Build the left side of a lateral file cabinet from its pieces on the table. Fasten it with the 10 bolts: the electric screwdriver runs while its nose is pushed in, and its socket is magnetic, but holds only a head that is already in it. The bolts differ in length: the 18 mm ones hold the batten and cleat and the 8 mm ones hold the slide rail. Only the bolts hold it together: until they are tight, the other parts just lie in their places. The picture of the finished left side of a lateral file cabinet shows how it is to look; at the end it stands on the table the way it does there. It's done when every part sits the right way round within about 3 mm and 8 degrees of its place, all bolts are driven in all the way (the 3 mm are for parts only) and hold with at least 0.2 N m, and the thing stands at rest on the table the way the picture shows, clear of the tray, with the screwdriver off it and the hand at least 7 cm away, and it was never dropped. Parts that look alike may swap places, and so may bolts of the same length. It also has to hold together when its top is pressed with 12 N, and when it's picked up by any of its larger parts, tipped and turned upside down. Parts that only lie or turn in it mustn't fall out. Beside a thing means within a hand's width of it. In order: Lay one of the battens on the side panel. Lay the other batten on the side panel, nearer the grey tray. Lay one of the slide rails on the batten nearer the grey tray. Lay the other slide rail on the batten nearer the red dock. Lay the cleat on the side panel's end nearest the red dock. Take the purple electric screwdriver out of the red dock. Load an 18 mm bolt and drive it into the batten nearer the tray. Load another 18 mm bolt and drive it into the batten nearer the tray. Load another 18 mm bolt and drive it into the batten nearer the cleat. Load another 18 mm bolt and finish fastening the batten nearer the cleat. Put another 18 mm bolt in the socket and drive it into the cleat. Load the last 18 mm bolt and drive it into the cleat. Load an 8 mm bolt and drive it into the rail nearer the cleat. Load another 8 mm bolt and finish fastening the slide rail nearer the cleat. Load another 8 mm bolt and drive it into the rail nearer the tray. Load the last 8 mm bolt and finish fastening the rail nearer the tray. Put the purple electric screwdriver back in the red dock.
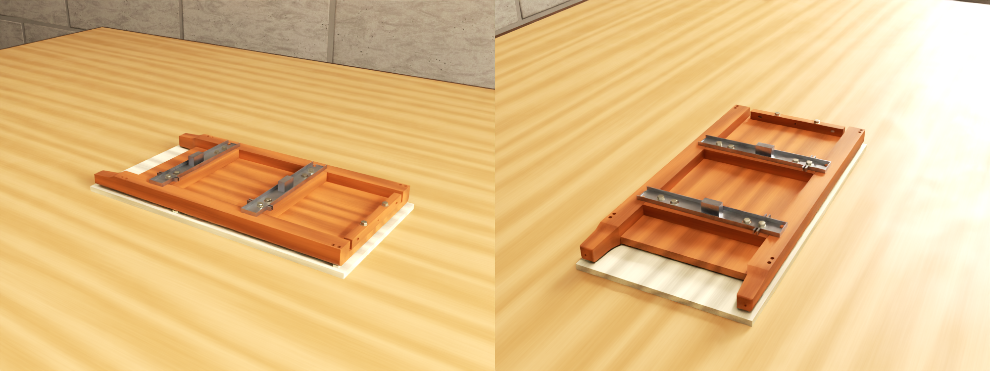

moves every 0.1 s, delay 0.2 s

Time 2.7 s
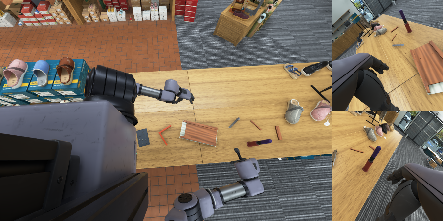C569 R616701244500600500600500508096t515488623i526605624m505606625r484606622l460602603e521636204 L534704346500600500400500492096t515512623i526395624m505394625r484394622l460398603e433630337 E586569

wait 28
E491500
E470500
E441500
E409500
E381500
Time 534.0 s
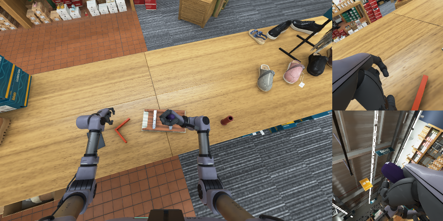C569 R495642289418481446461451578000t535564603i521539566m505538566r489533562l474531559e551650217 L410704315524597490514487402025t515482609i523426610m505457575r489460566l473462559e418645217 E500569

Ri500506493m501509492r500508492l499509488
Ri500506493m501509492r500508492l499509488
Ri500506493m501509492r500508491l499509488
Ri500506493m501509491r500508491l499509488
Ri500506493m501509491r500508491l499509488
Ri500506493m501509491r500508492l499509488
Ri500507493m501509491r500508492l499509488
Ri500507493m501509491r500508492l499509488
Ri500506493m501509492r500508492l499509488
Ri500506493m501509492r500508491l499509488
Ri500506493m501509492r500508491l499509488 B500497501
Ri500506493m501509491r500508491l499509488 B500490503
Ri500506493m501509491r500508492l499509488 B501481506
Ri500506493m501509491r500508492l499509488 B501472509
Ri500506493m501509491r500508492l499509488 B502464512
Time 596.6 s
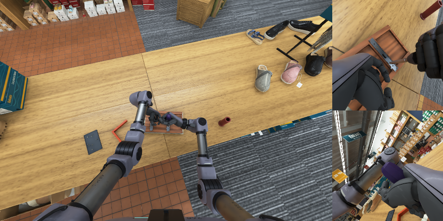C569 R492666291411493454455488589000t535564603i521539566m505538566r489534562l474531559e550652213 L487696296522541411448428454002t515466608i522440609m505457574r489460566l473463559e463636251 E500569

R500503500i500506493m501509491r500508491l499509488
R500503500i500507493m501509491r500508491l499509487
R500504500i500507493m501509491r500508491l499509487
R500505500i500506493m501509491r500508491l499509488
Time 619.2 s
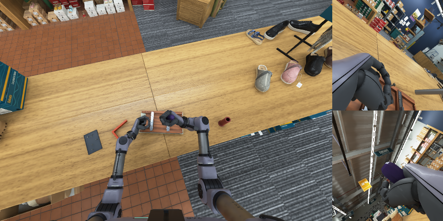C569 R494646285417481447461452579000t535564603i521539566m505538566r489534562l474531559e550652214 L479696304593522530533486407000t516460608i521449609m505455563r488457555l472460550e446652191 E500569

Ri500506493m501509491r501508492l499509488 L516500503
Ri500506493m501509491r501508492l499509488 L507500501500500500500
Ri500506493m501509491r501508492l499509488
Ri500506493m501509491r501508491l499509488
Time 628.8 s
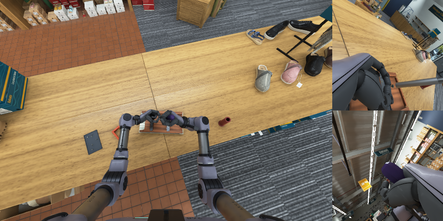C569 R494646285417481447461452579000t535564603i521539566m505538566r489534562l474531559e550652214 L493695307592528473480475405000t516460608i521449609m505456567r488458559l473461554e447651219 E500569

Ri500506493m501509491r501508491l499509488 L500501498503482495500
Ri500506493m501509491r501508491l499509488 L500501498504483495500
Ri500506493m501509491r501508491l499509488 L501501498504483495500
Ri500506493m501509492r501508492l499509488 L500501498504483496500t500497499
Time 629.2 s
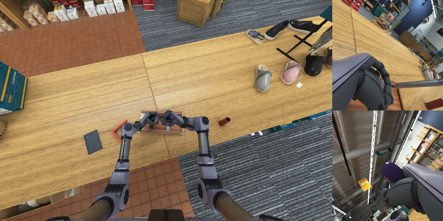C569 R494646285417481447461452579000t535564603i521539566m505538566r489534562l474531559e550652214 L492695307597523499503481402000t516460608i521449609m505456567r488458559l473461554e450653207 E500569

Ri500506493m501509492r501508492l499509487 L501501498504483496500
Ri500506493m501509492r501508492l499509487 L501501498503484496500
Ri500506493m501509491r501508492l499509488 L500501499502489497500
Ri500506493m501509491r501508492l499509488 L500500500t501498499
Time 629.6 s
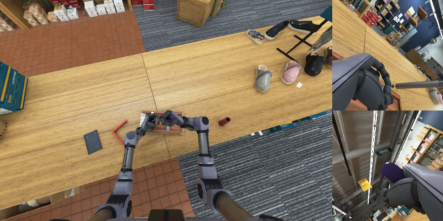C569 R494646285417481447461452579000t535564603i521539566m505538566r489534562l474531559e550652214 L493695307596516525527486405000t516460608i521449609m505456567r488458559l473461554e454653197 E500569

Ri500506493m501509491r501508492l499509488
Ri500506493m501509491r501508492l499509488
Ri500506493m501509491r501508492l499509488
Ri500506493m501509492r501508492l499509488
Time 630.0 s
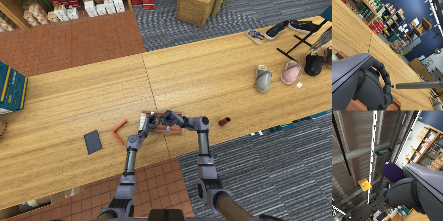C569 R494646285417481447461452579000t535564603i521539566m505538566r489534562l474531559e550652214 L492695307593513534536487408000t515460608i521449609m505456567r488458559l473461554e456652194 E500569

Ri500506493m501509492r501508492l499509488
Ri500506493m501509492r501508492l499509488
Ri500506493m501509491r501508491l499509488
Ri500506493m501509491r501508491l499509488
Ri500506493m501509491r501508492l499509488
Ri500506493m501509492r501508492l499509488
Ri500506493m501509492r501508492l499509488
Ri500506493m501509492r501508492l499509488
Ri500506493m501509491r501508492l499509488
Ri500506493m501509491r501508492l499509488
Ri500506493m501509491r501508492l499509488
Ri500506493m501509491r501508492l499509488
Ri500506493m501509491r501508492l499509488
Ri500506493m501509492r501508492l499509488
Ri500506493m501509492r501508492l499509488
Ri500506493m501509492r501508492l499509488
Ri500506493m501509491r501508492l499509488
Ri500506493m501509491r501508492l499509488
Ri500506493m501509491r501508492l499509488
Ri500506493m501509491r501508492l499509488
Ri500506493m501509492r501508492l499509488 L500500501499500500500
Ri500506493m501509492r501508491l499509488 L502501501
Ri500506493m501509492r501508491l499509488 L503500501498500499500
Ri500506493m501509491r501508492l499509488 L502499500
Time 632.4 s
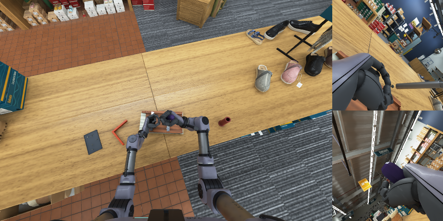C569 R494646285417481447461452579000t535564603i521539566m505538566r489534562l474531559e550652214 L492695307593513534536486408000t515460608i521449609m505456567r488458559l473461554e457652194 E500569

Ri500506493m501509491r501508492l499509488 L501498499
Ri500506493m501509491r501508492l499509488 L500497499
Ri500506493m501509491r501508492l499509488 L501497499
Ri500506493m501509492r501508492l499509488 L501498500
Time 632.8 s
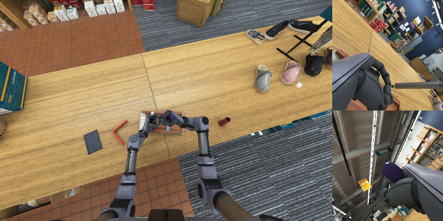C569 R494646285417481447461452579000t535564603i521539566m505538566r489534562l474531559e550652214 L493695307593513534536484408000t515460608i521449609m505456567r488458559l473461554e458652194 E500569

Ri500506493m501509492r501508492l499509488 L501498500
Ri500506493m501509492r501508492l499509488 L500498500
Ri500506493m501509491r501508492l499509488 L500498500500501500500
Ri500506493m501509491r501508492l499509488 L500500501498505502500
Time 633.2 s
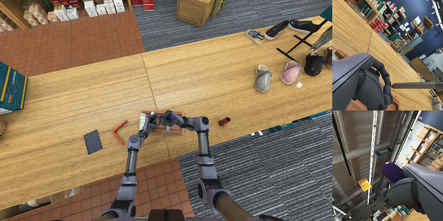C569 R494646285417481447461452579000t535564603i521539566m505538566r489534562l474531559e550652214 L494694307593513534536484408000t515460608i521449609m505456567r488458559l473461554e458652194 E500569

Ri500506493m501509491r501508492l499509488 L499500502497509503500
Ri500506493m501509491r501508492l499509488 L499499502497512503500
Ri500506493m501509491r501508492l499509488 L500498501496512503500
Ri500506493m501509492r501508492l499509488 L500499501496512504500
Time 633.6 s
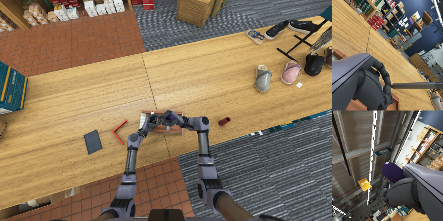C568 R491645291417481447461452579000t535564603i521539566m505538566r489534562l474531559e548651219 L491693313595515527529483406000t515460608i521449609m505456567r488458559l473461554e454651201 E500569

Ri500506493m501509492r501508492l499509488 L500501502496512504500
Ri500506493m501509492r501508492l499509488 L500499502497511503500
Ri500506493m501509491r501508491l499509488 L500498501497511503500
Ri500506493m501509491r501508491l499509488 L500500501496512504500
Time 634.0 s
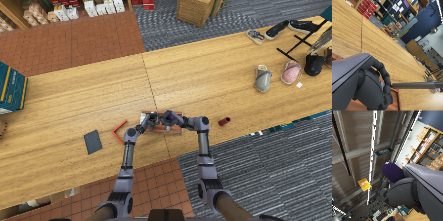C568 R491645291417481447461452579000t535564603i521539566m505538566r489534562l474531559e548651219 L491693312597521508513478403000t515460608i521450609m505456567r488458559l473461554e451652207 E500569

Ri500506493m501509491r501508492l499509488 L499500502496512504500
Ri500506493m501509491r501508492l499509488 L500498502496512503500
Ri500506493m501509492r501508492l499509489 L500497501496512503500
Ri500506493m501509492r501508492l499509489 L500500502497512504500
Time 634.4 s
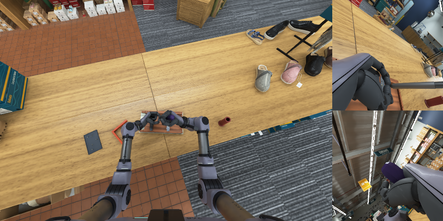C568 R491645291417481447461452579000t535564603i521539566m505538566r489533562l474531559e547651219 L491693312596526490498473404000t515460608i521450609m505456567r488458559l473461554e448652215 E500569

Ri500506493m501509492r501508492l499509488 L500501502497512504500
Ri500506492m501509491r501508491l499509488 L501499502496511503500t501497499
Ri500506492m501509491r501508491l499509488 L502498501496511503500
Ri500506493m501509491r501508491l499509488 L501500501497512504500
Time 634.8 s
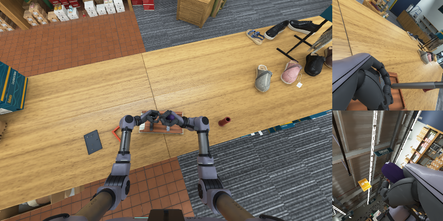C569 R494646285417481447461452579000t535564603i521539566m505538566r489534562l474531559e550652213 L494694306591530472482468407000t515460608i521450609m505456567r488458559l473461554e450652218 E500569

Ri500506493m501509491r501508492l499509488 L501501501497512504500
Ri500506493m501509491r501508492l499509488 L500499502496512504500
Ri500506493m501509491r501508492l499509488 L501498501496512503500
Ri500506493m501509491r501508492l499509488 L501499502496512503500
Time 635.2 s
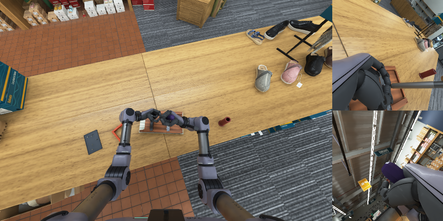C569 R494646285417481447461452579000t535564603i521539566m505538566r489534562l474531559e550652213 L494694306583532455469462413000t515460608i521449609m505456567r488458559l473461554e450649227 E500569

Ri500506493m501509491r501508492l499509488 L501501502497512504500
Ri500506493m501509492r501508492l499509488 L501499501497511504500
Ri500506493m501509492r501508492l499509488 L501498500496511504500
Ri500506493m501509491r501508491l499509488 L501500501496512503500
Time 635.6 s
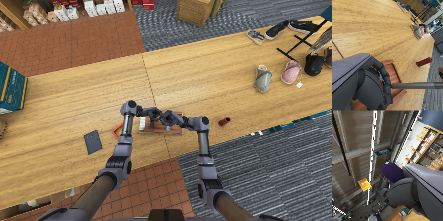C569 R494646285417481447461452579000t535564603i521539566m505538566r489534562l474531559e550652213 L494694306573533440456455422000t515460608i521449609m505456567r488458559l473461554e451645238 E500569

Ri500506493m501509491r501508491l499509488 L501500503497512503500
Ri500506493m501509491r501508491l499509488 L501499502497512504500i500503499
Ri500506493m501509491r501508492l499509488 L501499500497510503500
Ri500506493m501509491r501508492l499509488 L500500500498506502500
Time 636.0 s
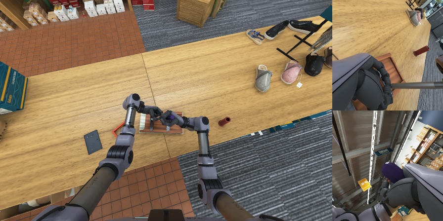C568 R491645291417481447461452579000t535564603i521539566m505538566r489534562l474531559e548651219 L491693312559532426446449434000t515460608i521449609m505456567r488458559l473461554e451638255 E500569

Ri500506493m501509491r501508492l499509488 L499502501
Ri500506493m501509492r501508492l499509488 L499503501i500503498
Ri500506493m501509492r501508492l499509488
Ri500506493m501509492r501508492l499509488
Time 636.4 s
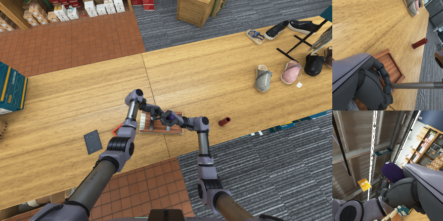C569 R494646285417481447461452579000t535564603i521539566m505538566r489534562l474531559e550652213 L493694306551532420441445441000t515460608i521450609m505456567r488458559l473461554e455634256 E500569

Ri500506493m501509491r501508491l499509488
Ri500506493m501509491r501508491l499509488
Ri500506493m501509491r501508491l499509488
Ri500506493m501509491r501508492l499509488
Ri500506493m501509491r501508492l499509488
Ri500506493m501509491r501508492l499509488
Ri500506493m501509491r501508492l499509488
Ri500507493m501509491r501508492l499509488
Ri500507493m501509492r501508492l499509488
Ri500506493m501509492r501508491l499509488 L499501500502496499500
Ri500506493m501509491r501508491l499509488 L499501500504490497500
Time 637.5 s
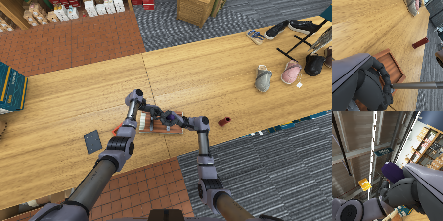C569 R494646285417481447461452579000t535564603i521539566m505538566r489534562l474531559e550652214 L493694306551532420441445441000t515460608i521450609m505456567r488458559l473461554e455634256 E500569

Ri500506493m501509491r501508491l499509488 L498501498505485495500
Ri500506493m501509491r501508492l499509488 L497500498505484495500
Ri500506493m501509491r501508492l499509488 L497500499505484495500
Ri500506493m501509491r501508492l499509488 L498500499505484495500
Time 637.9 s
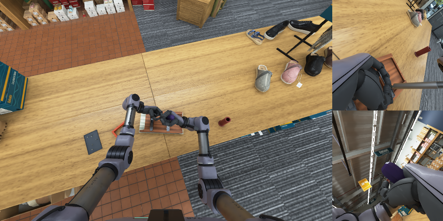C569 R494646285417481447461452579000t535564603i521539566m505538566r489534562l474531559e550652214 L493694306564534431449451429000t515460608i521450609m505456567r488458559l473461554e453640247 E500569

Ri500506493m501509491r501508492l499509488 L498501498505484495500
Ri500506493m501509491r501508491l499509488 L498501498505483495500
Ri500506493m501509491r501508491l499509488 L499501498505483495500
Ri500506493m501509491r501508491l499509488 L500501498505484494500
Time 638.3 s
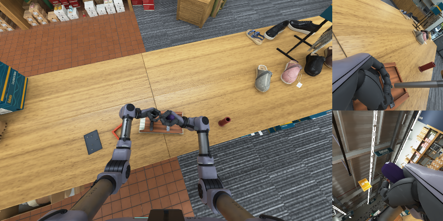C569 R494646285417481447461452579000t535564603i521539566m505538566r489534562l474531559e550652214 L492695306581534451465461415000t515460608i521450609m505456567r488458559l473461554e450648232 E500569

Ri500506493m501509491r501508492l499509488 L500501498506484494500
Ri500506493m501509492r501508492l499509488 L499501499506484495500
Ri500506493m501509492r501508492l499509488 L500501498505484495500
Ri500506493m501509491r501508492l499509488 L500501498505484495500
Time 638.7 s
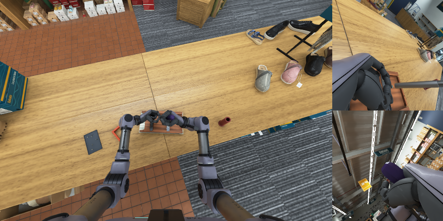C569 R494646285417481447461452579000t535564603i521539566m505538566r489534562l474531559e550652214 L493695307592530475484470406000t515460608i521450609m505456567r488458559l473461554e449652219 E500569

Ri500506493m501509491r501508491l499509488 L500500498506483495500
Ri500506493m501509491r501508491l499509488 L500501498506483495500
Ri500506493m501509491r501508491l499509488 L500501498505484495500
Ri500506493m501509491r501508492l499509488 L501501498505484495500
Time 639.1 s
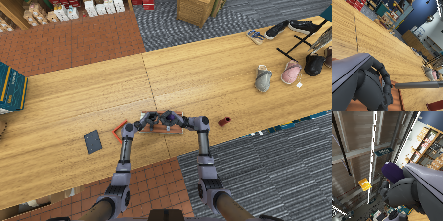C569 R494646285417481447461452579000t535564603i521539566m505538566r489534562l474531559e550652214 L493695307597524501506478403000t515460608i521450609m505456567r488458559l473461554e451653207 E500569

Ri500506493m501509491r501508492l499509488 L502501498505484495500t502497498
Ri500506493m501509491r501508492l499509488 L501502498505484495500
Ri500506493m501509491r501508492l499509488 L501501499504487496500
Ri500506493m501509491r501508492l499509487 L500501500
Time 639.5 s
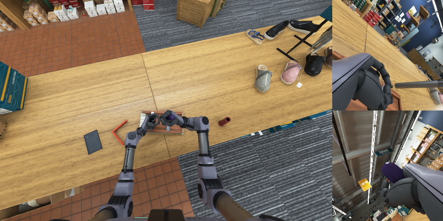C569 R494646285417481447461452579000t535564603i521539566m505538566r489534562l474531559e550652214 L493695307595516525528485405000t516460608i521450609m505456567r488458559l473461554e455652197 E500569

Ri500506493m501509491r501508491l499509487
Ri500506493m501509492r501508491l499509488
Ri500506493m501509492r501508492l499509488
Ri500506493m501509492r501508492l499509488
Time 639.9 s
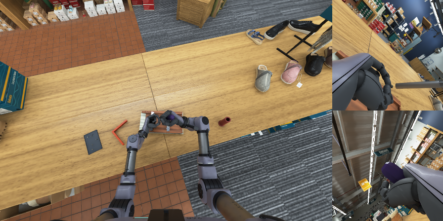C569 R494646285417481447461452579000t535564603i521539566m505538566r489534562l474531559e550652214 L493695307593513534535486408000t516460608i521450609m505456567r488458559l473461554e457652194 E500569

Ri500506493m501509491r501508492l499509488
Ri500506493m501509491r501508492l499509488
Ri500506493m501509491r501508492l499509488
Ri500506493m501509492r501508492l499509488
Ri500506493m501509492r501508492l499509488
Ri500506493m501509492r501508492l499509488
Ri500506493m501509491r501508492l499509488
Ri500506493m501509491r501508492l499509488
Ri500506493m501509491r501508492l499509488
Ri500506493m501509491r501508492l499509488
Ri500506493m501509492r501508492l499509488
Ri500506493m501509492r501508492l499509488 Li500502499
Ri500506493m501509492r501508492l499509488
Ri500506493m501509491r501508492l499509488
Ri500506493m501509491r501508492l499509488
Ri500506493m501509491r501508492l499509488
Ri500506493m501509491r501508492l499509488
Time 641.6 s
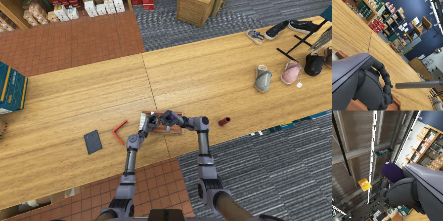C569 R494646285417481447461452579000t535564603i521539566m505538566r489534562l474531559e550652214 L493695307593513534535486407000t516460608i521450609m505456567r488458559l473461554e457652194 E500569

Ri500506493m501509491r501508492l499509488
Ri500506493m501509492r501508492l499509488
Ri500506493m501509492r501508492l499509488
Ri500506493m501509492r501508492l499509488
Ri500506493m501509491r501508492l499509488
Ri500506493m501509491r501508492l499509488
Ri500506493m501509491r501508492l499509488
Ri500506493m501509491r501508492l499509488
Ri500506493m501509492r501508492l499509488 Lt501497498
Ri500506493m501509492r501508492l499509488
Ri500506493m501509492r501508492l499509488
Ri500506493m501509491r501508492l499509488
Ri500506493m501509491r501508492l499509488
Ri500506493m501509491r501508492l499509488
Ri500506493m501509491r501508492l499509488
Ri500506493m501509491r501508492l499509488
Ri500506493m501509492r501508492l499509488
Ri500506493m501509492r501508492l499509488
Ri500506493m501509492r501508492l499509488
Ri500506493m501509491r501508491l499509488
Ri500506493m501509491r501508491l499509489
Ri500506493m501509491r501508492l499509489
Ri500506493m501509491r501508492l499509489
Ri500506492m501509491r501508492l499509488
Ri500506492m501509491r501508492l499509488
Ri500506493m501509491r501508492l499509488
Ri500506493m501509492r501508492l499509488
Ri500506493m501509492r501508491l499509488
Ri500506493m501509492r501508491l499509488
Ri500506493m501509491r501508491l499509488
Ri500506493m501509491r501508492l499509488
Ri500506493m501509491r501508492l499509488
Ri500506493m501509491r501508492l499509488
Ri500506493m501509491r501508492l499509488
Ri500506493m501509491r501508492l499509488
Ri500506493m501509491r501508492l499509488
Ri500506493m501509491r501508492l499509488
Ri500506493m501509492r501508491l499509488
Ri500506493m501509492r501508491l499509488
Ri500506493m501509491r501508491l499509488
Ri500506493m501509491r501508492l499509488
Ri500506493m501509491r501508492l499509488
Ri500506493m501509491r501508492l499509488
Ri500506493m501509491r501508492l499509488 L501500500
Ri500506493m501509491r501508492l499509488 L502499500497499499500
Ri500507493m501509492r501508492l499509488 L502499501496499498500
Ri500507493m501509492r501508492l499509488 L502498500
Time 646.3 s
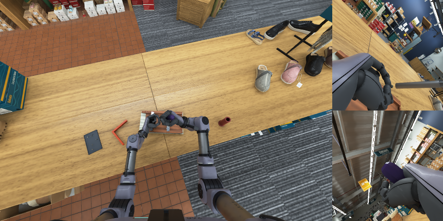C569 R494646285417481447461452579000t535564603i521539566m505538566r489534562l474531559e550652214 L493695307593513534535486407000t516460608i521450609m505456567r488458559l473461554e457652194 E500569

Ri500506493m501509491r501508491l499509488 L501497500499500500500
Ri500506493m501509491r501508491l499509488 L500497500
Ri500506493m501509491r501508491l499509488 L501497500
Ri500506493m501509491r501508492l499509488
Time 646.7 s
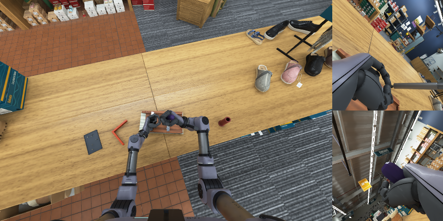C569 R494646285417481447461452579000t535564603i521539566m505538566r489534562l474531559e550652214 L494694307593513534536482408000t516460608i521450609m505456567r488458559l473461554e459652194 E500569

Ri500506493m501509491r501508492l499509488 L501498500
Ri500506493m501509491r501508492l499509488
Ri500506493m501509491r501508491l499509488 L500499499
Ri500506493m501509491r501508491l499509488
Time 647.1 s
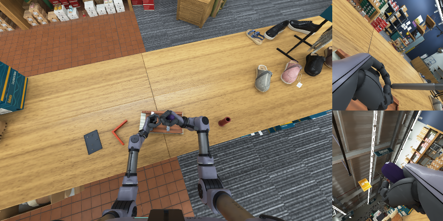C569 R494646285417481447461452579000t535564603i521539566m505538566r489534562l474531559e550652214 L494693307593513534536482408000t516460608i521450609m505456567r488458559l473461554e460652193 E500569

Ri500506493m501509491r501508491l499509488
Ri500506493m501509491r501508492l499509488
Ri500506493m501509491r501508492l499509488
Ri500506493m501509492r501508492l499509488
Ri500506493m501509492r501508492l499509488
Ri500506493m501509491r501508491l499509488 L500499501500501500500
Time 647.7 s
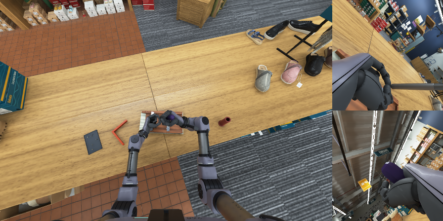C569 R494646285417481447461452579000t535564603i521539566m505538566r489534562l474531559e550652213 L494693307593513534536482408000t516460608i521450609m505456567r488458559l473461554e460652193 E500569

Ri500506493m501509491r501508491l499509488 L500499502498506502500
Ri500506493m501509491r501508491l499509488 L500499502496511503500
Ri500506493m501509491r501508492l499509488 L500499503496514504500
Ri500506493m501509491r501508492l499509488 L499500502496514504500
Ri500506493m501509491r501508492l499509488 L499500501496513504500
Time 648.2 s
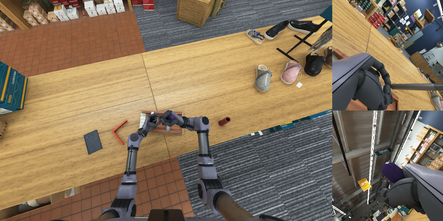C568 R491645291417481448461452579000t535564603i521539566m505538566r489534562l474531559e548651219 L491692313595516525528479406000t516460608i521450609m505456567r488458559l473461554e455651201 E500569

Ri500506493m501509491r501508492l499509488 L499500501495513504500
Ri500506493m501509491r501508491l499509488 L500499502495514504500
Ri500506493m501509491r501508491l499509488 L500499502496514504500t500498499
Ri500506493m501509491r501508491l499509487 L500499502496514504500
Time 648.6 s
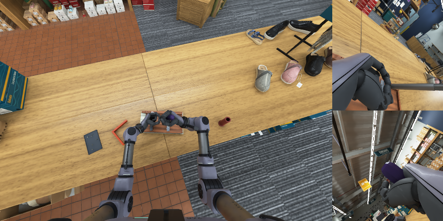C569 R494646285417481447461452579000t535564603i521539566m505538566r489534562l474531559e550652214 L494693307597522504510475404000t516460608i521450609m505456567r488458559l473461554e454653203 E500569

Ri500506493m501509491r501508492l499509487 L500499502496514504500
Ri500506493m501509491r501508492l499509488 L501498502496514504500t501497499i500503499
Ri500506493m501509492r501508492l499509488 L501499503496514504500
Ri500506493m501509492r501508492l499509488 L501499502496514504500
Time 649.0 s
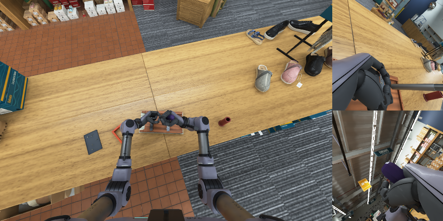C569 R494646285417481447461452579000t535564603i521539566m505538566r489533562l474531559e550652213 L494693307595527483492468405000t515460608i521450609m505456567r488458559l473461554e451652213 E500569

Ri500506493m501509492r501508492l499509488 L500499502496513505500t501497498
Ri500506493m501509491r501508492l499509488 L500499502496513505500t501496498i500504498
Ri500506493m501509491r501508492l499509488 L501499501496514504500
Ri500506493m501509491r501508492l499509488 L501499501496514504500
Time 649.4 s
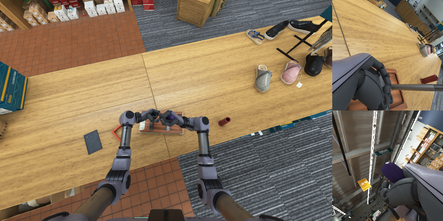C569 R494646285417481447461452579000t535564603i521539566m505538566r489534562l474531559e550652213 L494693307587531462475462411000t515459608i521450609m505456567r488458559l472461554e451650223 E500569

Ri500506493m501509492r501508492l499509488 L501500501495513504500
Ri500506493m501509492r501508492l499509488 L501500501495513504500
Ri500506493m501509492r501508492l499509488 L501499501496514504500
Ri500506493m501509491r501508492l499509488 L501499501497514504500
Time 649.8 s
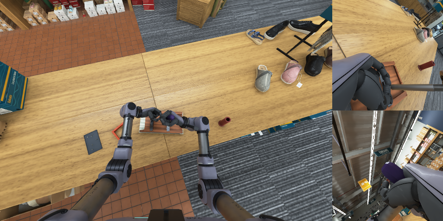C569 R494646285417481447461452579000t535564603i521539566m505538566r489534562l474531559e550652213 L494693306576533444461454420000t515459608i521450609m505456567r488458559l473461554e452647235 E500569

Ri500506493m501509491r501508492l499509488 L501499502496514504500
Ri500506493m501509491r501508492l499509488 L501500502496514505500
Ri500506493m501509491r501508492l499509488 L501500502497512504500t502496498
Ri500506493m501509492r501508492l499509488 L501500501498507503500
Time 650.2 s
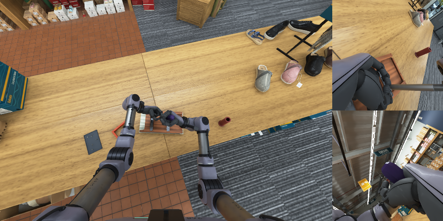C569 R494646285417481447461452579000t535564603i521539566m505538566r489534562l474531559e550652213 L493693306561532427448447433000t515459608i521450609m505456567r488458559l473461554e454640248 E500569

Ri500506493m501509492r501508492l499509488
Ri500506493m501509492r501508492l499509488 L499501500
Ri500506493m501509491r501508492l499509488 L499502500
Ri500506493m501509491r501508492l499509488
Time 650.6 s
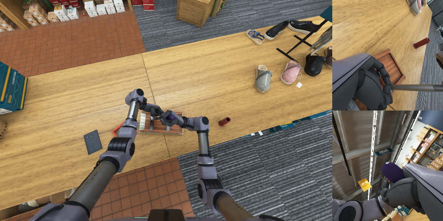C569 R494646285417481447461452579000t535564603i521539566m505538566r489534562l474531559e550652213 L493693306551532420443443441000t515459608i521450609m505456567r488458559l473461554e456634255 E500569

Ri500506493m501509491r501508492l499509488
Ri500506493m501509491r501508492l499509488
Ri500506493m501509491r501508492l499509488
Ri500506493m501509492r501508492l499509488
Ri500506493m501509492r501508492l499509488
Ri500506493m501509492r501508492l499509488
Ri500506493m501509491r501508492l499509488
Ri500506493m501509491r501508492l499509488
Ri500506493m501509491r501508492l499509488
Ri500506493m501509491r501508492l499509488 L499500500502494498500
Ri500506493m501509492r501508492l499509488 L498500500505488496500
